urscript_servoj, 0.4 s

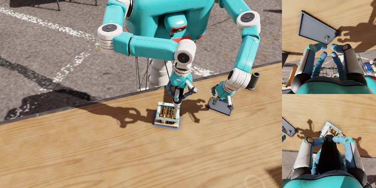R joints 89 43 -70 79 -87 93 4, 538 -162 200, 2 0 -100, -63 -77 -1, 27, tips 0 -20 123, 21 0 123, 0 20 122, -19 0 122. L joints 92 16 -100 44 -56 91 -18, 497 79 71, -40 4 -92, 46 -85 -24, 19, tips 0 16 123, 16 0 123, 0 -16 123, -17 0 123. Torso joints 390. Base. Camera 1136 -525 922, -65 22 -72, 31 95 1
servoj([1.5585, 0.7476, -1.2169, 1.3848, -1.5207, 1.6316, 0.0743]) # right
rq_move(201) # right
set_thumb([0.000, -0.020, 0.123]) # right
set_index([0.021, 0.000, 0.123]) # right
set_middle([0.000, 0.020, 0.122]) # right
set_ring([-0.019, 0.000, 0.122]) # right
servoj([1.6136, 0.2761, -1.7372, 0.7656, -0.9836, 1.5800, -0.3191]) # left
rq_move(217) # left
set_thumb([0.000, 0.016, 0.123]) # left
set_index([0.016, 0.000, 0.123]) # left
set_middle([0.000, -0.016, 0.123]) # left
set_ring([-0.017, 0.000, 0.123]) # left
set_torso([0.390])
set_base([0.000, 0.000, 0.0000])

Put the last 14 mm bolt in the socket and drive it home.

servoj([1.5510, 0.7444, -1.2216, 1.3826, -1.5246, 1.6257, 0.0725]) # right
rq_move(230) # right
set_thumb([0.001, 0.002, 0.110]) # right
set_index([-0.013, 0.002, 0.101]) # right
set_middle([0.005, -0.012, 0.102]) # right
set_ring([0.012, 0.002, 0.102]) # right
servoj([1.6112, 0.2561, -1.7623, 0.7479, -0.9957, 1.5953, -0.2690]) # left
rq_move(216) # left
set_index([0.017, 0.000, 0.123]) # left
set_base([0.000, 0.000, 0.0005])
